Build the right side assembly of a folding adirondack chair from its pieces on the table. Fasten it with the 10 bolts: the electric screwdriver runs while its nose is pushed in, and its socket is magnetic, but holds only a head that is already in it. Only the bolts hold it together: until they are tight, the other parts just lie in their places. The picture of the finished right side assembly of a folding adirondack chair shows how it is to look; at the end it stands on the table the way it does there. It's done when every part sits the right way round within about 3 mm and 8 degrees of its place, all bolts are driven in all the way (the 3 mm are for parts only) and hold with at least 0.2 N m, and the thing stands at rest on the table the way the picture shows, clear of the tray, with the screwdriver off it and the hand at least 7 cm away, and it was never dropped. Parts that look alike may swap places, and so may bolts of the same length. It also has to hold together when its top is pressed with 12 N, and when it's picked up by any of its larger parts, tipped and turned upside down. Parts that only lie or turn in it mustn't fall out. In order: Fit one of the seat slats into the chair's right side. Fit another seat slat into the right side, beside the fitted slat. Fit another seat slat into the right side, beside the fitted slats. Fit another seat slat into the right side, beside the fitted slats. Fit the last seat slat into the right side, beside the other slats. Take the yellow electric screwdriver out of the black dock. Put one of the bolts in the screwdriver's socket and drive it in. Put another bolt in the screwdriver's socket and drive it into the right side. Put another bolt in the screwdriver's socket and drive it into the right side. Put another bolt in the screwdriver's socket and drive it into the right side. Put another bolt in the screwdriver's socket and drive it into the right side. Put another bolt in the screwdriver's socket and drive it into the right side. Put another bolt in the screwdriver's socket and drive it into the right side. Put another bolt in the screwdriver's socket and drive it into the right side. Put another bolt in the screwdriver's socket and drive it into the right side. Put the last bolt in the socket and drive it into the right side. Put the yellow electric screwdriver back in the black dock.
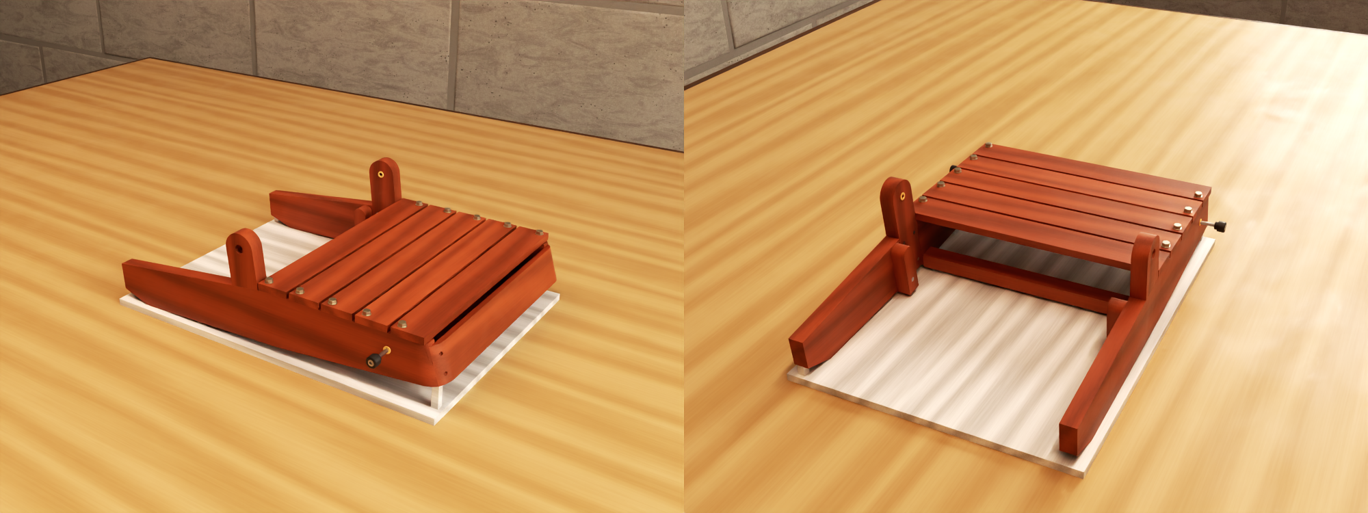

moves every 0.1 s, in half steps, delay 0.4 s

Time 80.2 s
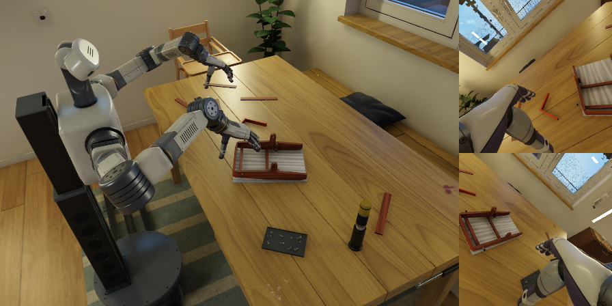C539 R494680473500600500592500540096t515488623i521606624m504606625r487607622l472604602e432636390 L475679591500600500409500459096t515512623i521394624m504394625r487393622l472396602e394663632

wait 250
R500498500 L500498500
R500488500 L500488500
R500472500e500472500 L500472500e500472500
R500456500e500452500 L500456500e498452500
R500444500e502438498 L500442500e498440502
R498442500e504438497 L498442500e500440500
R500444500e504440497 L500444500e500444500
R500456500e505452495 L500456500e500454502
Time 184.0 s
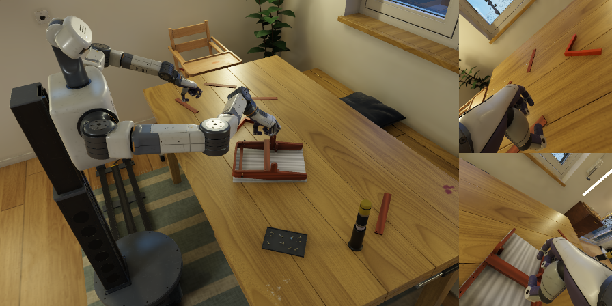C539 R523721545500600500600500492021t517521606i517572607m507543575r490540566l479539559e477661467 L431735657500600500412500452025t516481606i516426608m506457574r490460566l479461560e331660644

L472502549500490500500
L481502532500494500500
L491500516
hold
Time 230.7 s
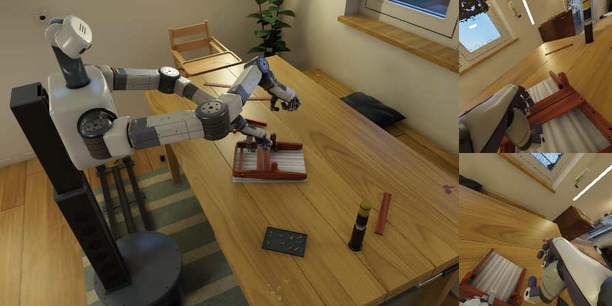C539 R540688538500600499599500489024t517519606i517574607m507543575r490540566l479539559e477645467 L516742545516596478402518507022t516479606i517428607m506457574r490460566l478460559e418677600

L449480568501480504500e456490566
L437488582499476504500
L432494591499474504500
L430494589499472506500e434496566
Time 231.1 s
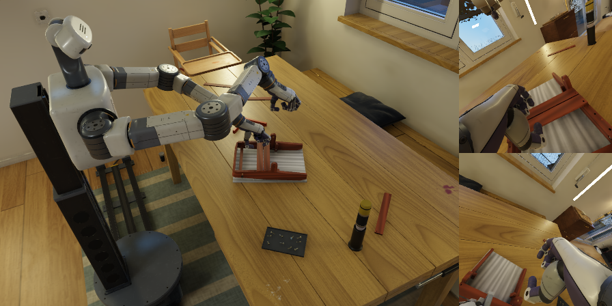C539 R541688538500600500599500489024t517519606i517574607m507543575r490540566l479539559e477645467 L514737548517596479402518504022t516479606i517428607m506457574r490460566l478460559e416675605

L432496589501472506500
L432498589501474506500
L432500591499474506500e430492552
L433496593499472506500
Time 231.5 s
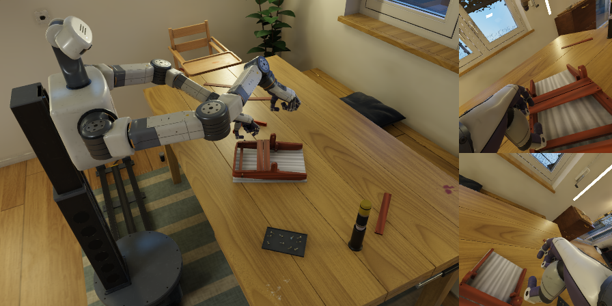C539 R540688538500600500599500489024t517519606i517574607m507543575r490540566l479539559e477645467 L503734563518597481402516488022t516479606i517428607m506457574r490460566l478460559e405674619

L433492595501472506500
L435492594501474506500e427482539
L435494594501474506500
L434494590499472506500
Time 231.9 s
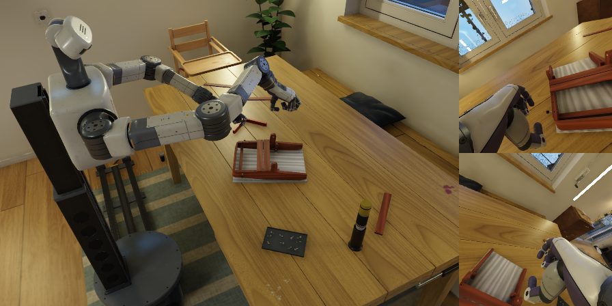C539 R540688538500600500599500489024t517519606i517574607m507543575r490540566l479539559e477645467 L489733581518597484405512470022t516479606i517428607m506457574r490460566l478460559e391673630

L432496591499472506500
L432494591499472504500e427478525
L430496591501472506500
L430496591501472506500
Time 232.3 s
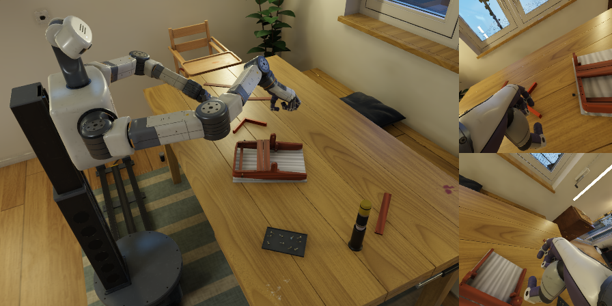C539 R540688539500600500599500489024t517519606i517574607m507543575r490540566l479539559e477645467 L476731600517598488412509453022t516479606i517428607m506457574r490460566l478460559e377670638

L434496588501474506500
L435494586499474504500
L436496588499472506500
L436496592501472506500e444476503
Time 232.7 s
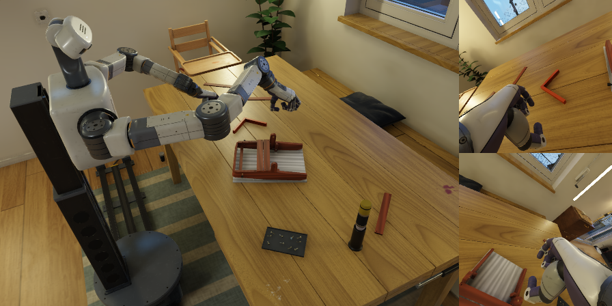C539 R540688539500600499599500489024t517519606i517574607m507543575r490540566l479539559e477645467 L462730618516598491423506436022t516479606i517428607m506457574r490460566l478460559e362666643

L437496594501472506500
L434494592501472504500
L430496591501472504500
L428496591501472504500
